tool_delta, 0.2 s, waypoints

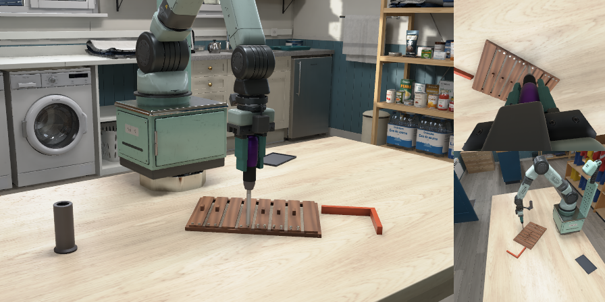R 54 319 1190, -1 100 0, -83 -1 -55, 35. Camera 1243, 0 24 97, 100 -1 0

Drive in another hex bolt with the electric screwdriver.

R501500506500500500465
